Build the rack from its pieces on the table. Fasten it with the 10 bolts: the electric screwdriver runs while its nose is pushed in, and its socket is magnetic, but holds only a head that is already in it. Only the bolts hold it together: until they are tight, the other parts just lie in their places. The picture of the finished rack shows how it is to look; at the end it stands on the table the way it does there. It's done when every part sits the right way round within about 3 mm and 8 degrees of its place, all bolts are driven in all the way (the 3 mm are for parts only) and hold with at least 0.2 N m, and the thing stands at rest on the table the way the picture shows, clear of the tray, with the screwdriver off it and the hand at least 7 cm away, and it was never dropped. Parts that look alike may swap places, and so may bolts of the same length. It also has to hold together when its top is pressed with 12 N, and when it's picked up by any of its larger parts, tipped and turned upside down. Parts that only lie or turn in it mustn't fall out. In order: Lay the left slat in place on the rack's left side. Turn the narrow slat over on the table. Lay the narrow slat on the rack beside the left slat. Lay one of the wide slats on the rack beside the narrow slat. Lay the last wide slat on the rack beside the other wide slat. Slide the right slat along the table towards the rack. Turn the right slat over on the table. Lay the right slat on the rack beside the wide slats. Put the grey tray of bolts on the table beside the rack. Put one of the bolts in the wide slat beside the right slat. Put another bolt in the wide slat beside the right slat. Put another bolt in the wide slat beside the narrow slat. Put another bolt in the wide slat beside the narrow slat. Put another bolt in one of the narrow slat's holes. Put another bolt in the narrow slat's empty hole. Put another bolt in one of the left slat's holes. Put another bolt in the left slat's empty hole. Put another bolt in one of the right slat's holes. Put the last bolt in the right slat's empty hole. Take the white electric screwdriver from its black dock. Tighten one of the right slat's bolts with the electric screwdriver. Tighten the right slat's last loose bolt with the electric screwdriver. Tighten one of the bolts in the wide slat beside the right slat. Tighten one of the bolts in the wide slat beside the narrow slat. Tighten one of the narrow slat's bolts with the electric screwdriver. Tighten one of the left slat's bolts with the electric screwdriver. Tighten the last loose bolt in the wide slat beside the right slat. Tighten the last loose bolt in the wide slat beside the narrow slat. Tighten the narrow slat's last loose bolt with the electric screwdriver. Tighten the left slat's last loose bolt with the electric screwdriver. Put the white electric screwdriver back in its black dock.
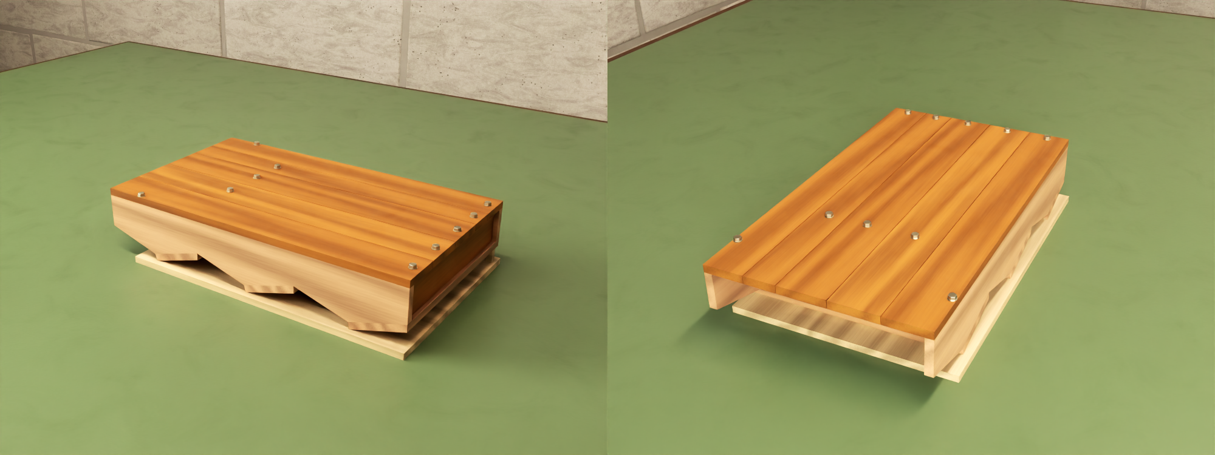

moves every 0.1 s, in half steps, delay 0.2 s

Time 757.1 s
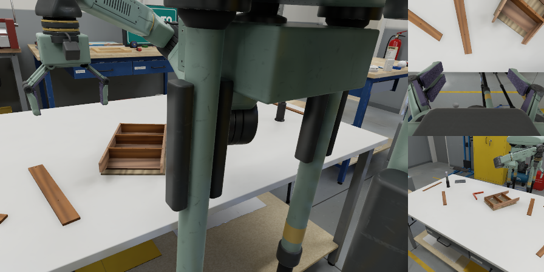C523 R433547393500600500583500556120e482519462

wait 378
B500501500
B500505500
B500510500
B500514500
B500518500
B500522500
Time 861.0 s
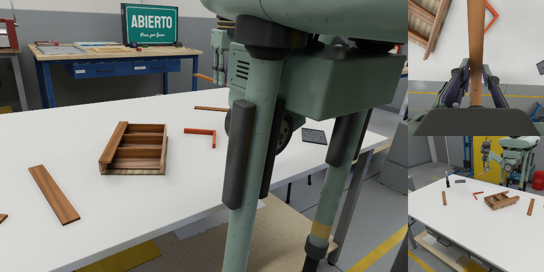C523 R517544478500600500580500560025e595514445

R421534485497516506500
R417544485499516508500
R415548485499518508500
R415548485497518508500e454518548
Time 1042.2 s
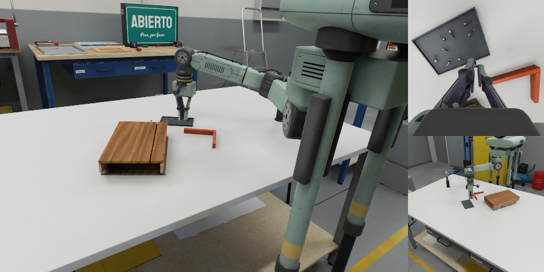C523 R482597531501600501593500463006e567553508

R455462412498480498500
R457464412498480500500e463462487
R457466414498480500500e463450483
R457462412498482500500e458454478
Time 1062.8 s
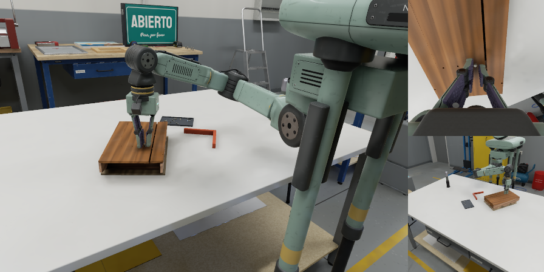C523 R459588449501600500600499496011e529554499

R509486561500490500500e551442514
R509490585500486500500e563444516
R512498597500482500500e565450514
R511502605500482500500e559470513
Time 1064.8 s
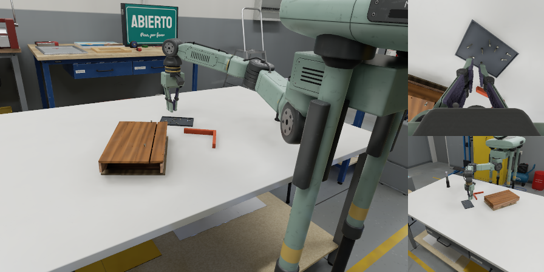C523 R471595546500600499585500553011e550547506

R499544510
R498524502
R500512500
hold
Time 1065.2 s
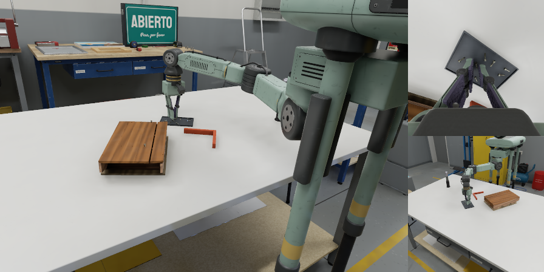C523 R471604549500600500585500553011e549551506

hold
hold
hold
hold
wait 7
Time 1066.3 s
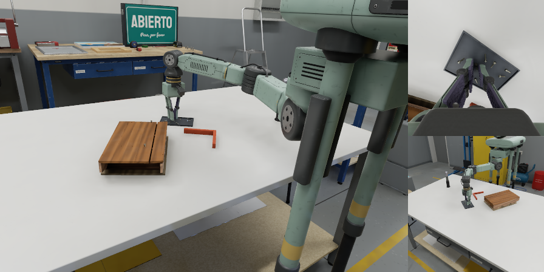C523 R471604549500600500585500553011e550551506

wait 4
R500506498500498500500
R502512498
R502516498
R500514500
R500508500
R500502500500500500489
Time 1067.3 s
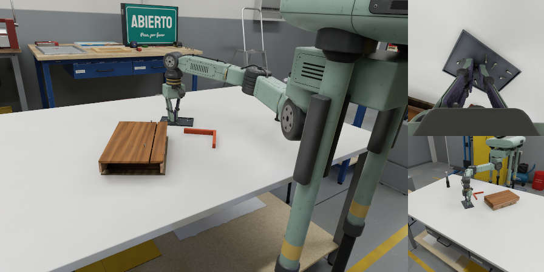C523 R471606549500600500584500554011e550553506

hold
hold
hold
hold
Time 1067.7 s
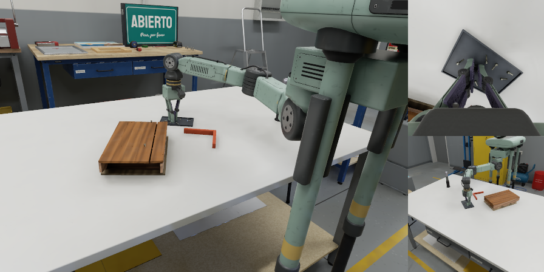C523 R471607549500600500584500554007e550553506

hold
hold
hold
hold
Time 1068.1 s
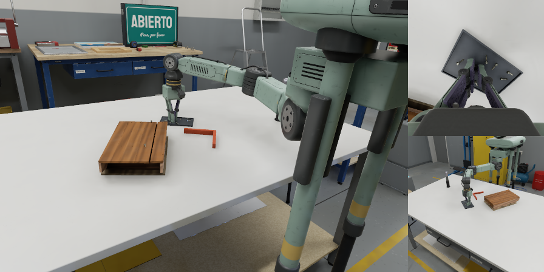C523 R471607549500600500584500554006e550553506

hold
hold
Re485584493
hold
hold
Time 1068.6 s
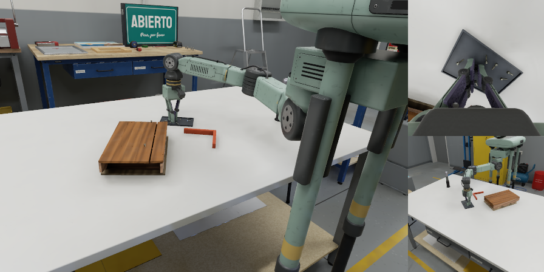C523 R471606549500600500584500555006e549559506

R500502500500500500500
hold
hold
hold
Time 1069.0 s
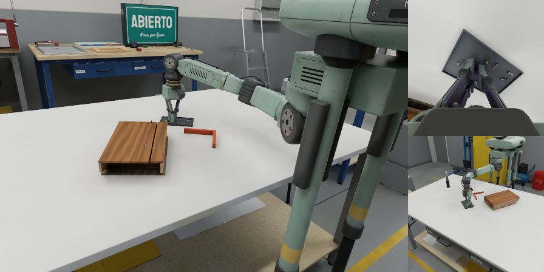C523 R471607549500600500584501554006e549563506

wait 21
R500498500
R500486498
R499472494500502500500
R496460476500508500500
R492456453500516500500e512480503
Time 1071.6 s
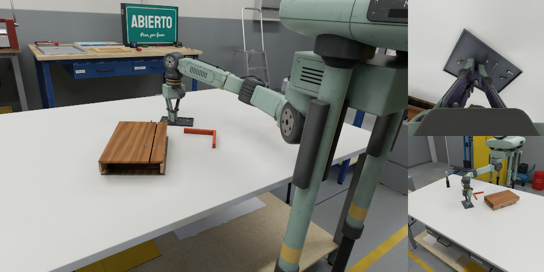C523 R471604548500600500584501554006e549561506

R488458431500522500500e520460506
R483464414498524500500e520452504
R482470406498526498500e514452501
R482474402498528498500e506460499
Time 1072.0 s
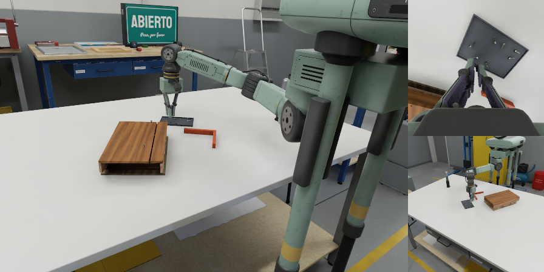C523 R468595535499600500591500541006e552554506

R483476400498530498500e503454494
R484476402498530500500e499460494
R485474398498530500500e493470491
R487476400498528500500e485484489
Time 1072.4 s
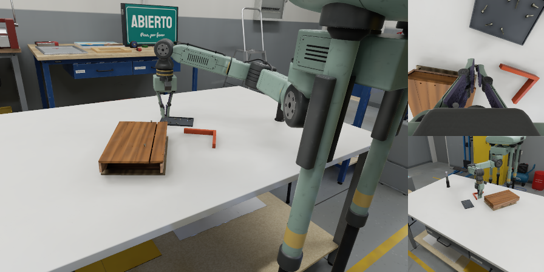C523 R465589514501600501598499521006e553545507

R485482400498528498500e477486486
R484488408498526498500e475488484
R488506435498520498500e481500486
R491518463498512500500
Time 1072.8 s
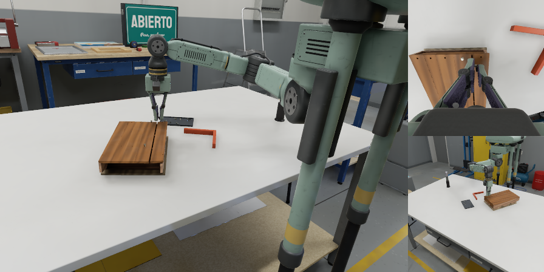C523 R462586494501600500600499501006e549542506

R495524486
R498520496
R500512500500500500500
hold
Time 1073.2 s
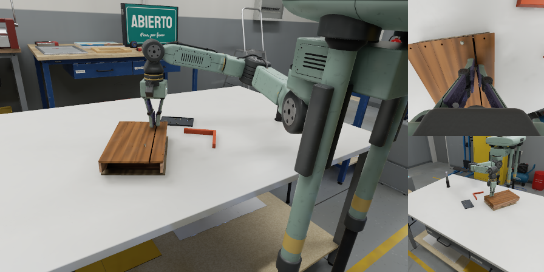C523 R461590489502600499600498496006e547544505

hold
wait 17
R500502500
R502502500
R502502500
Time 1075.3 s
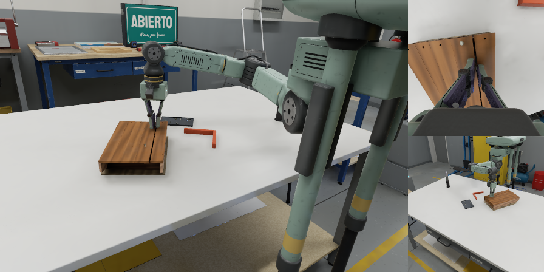C523 R461590489502600500600498496006e547544505

R502500500500500500514
R500500500500500500505
hold
hold
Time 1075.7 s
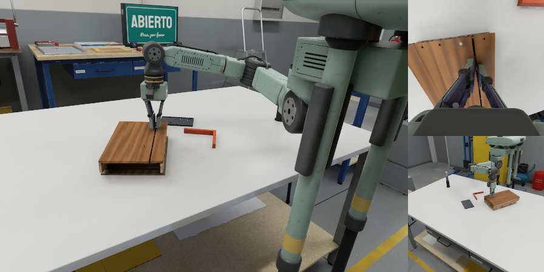C523 R461591489502600500600498496011e548544505

hold
R500500498
R500500496
R500500496
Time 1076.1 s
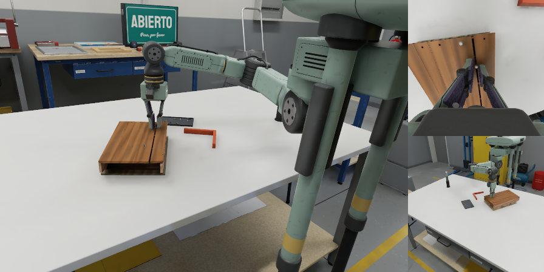C523 R461591489502600500600498496011e548544505

hold
hold
hold
Re480586494
hold
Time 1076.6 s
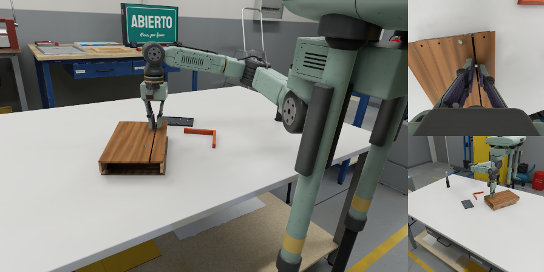C523 R461591488502600500600498496011e548544505

hold
R500498500
hold
hold
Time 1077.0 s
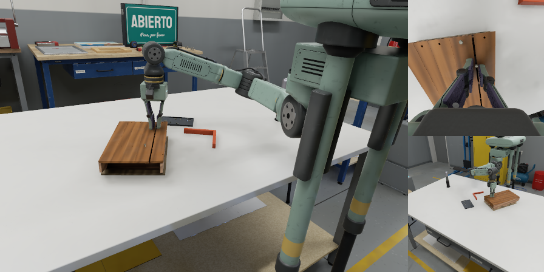C523 R461591488501600500600499496011e545555505

hold
hold
hold
hold
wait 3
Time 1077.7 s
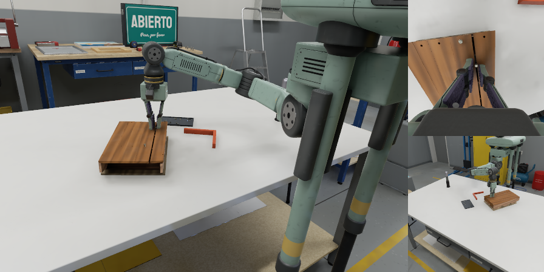C523 R461591488502600500600498496011e545555505

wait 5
R500500498500500498500
R500500498500500496500
hold
R500502500
R500504500
R500504500
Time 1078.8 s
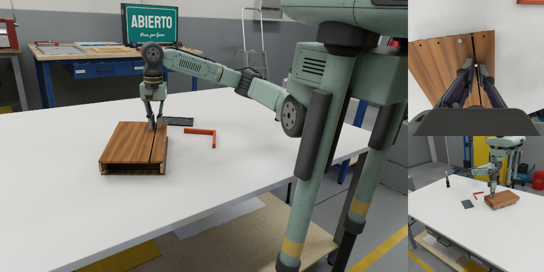C523 R461591488503600500600497496011e544555505

hold
hold
hold
hold
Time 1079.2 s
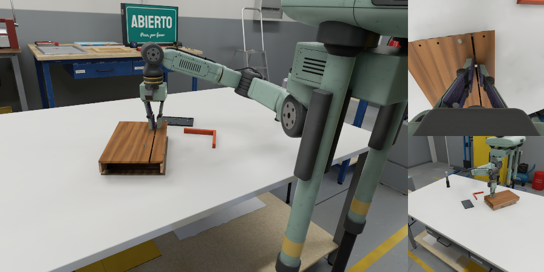C523 R461591488503600500600497496011e544555505

Re487548493
hold
hold
hold
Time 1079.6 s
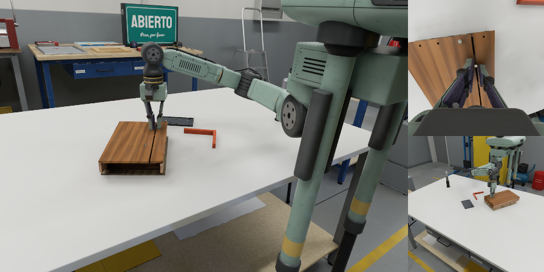C523 R461591488503600500600497496011e543561504

hold
hold
hold
hold
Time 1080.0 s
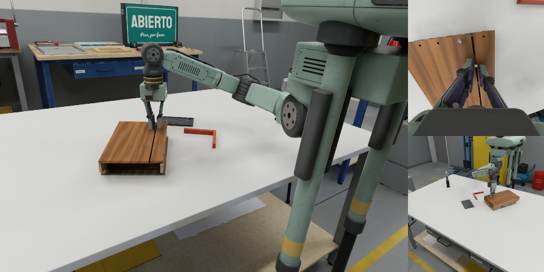C523 R461591488503600500600497496011e543561504

hold
hold
hold
hold
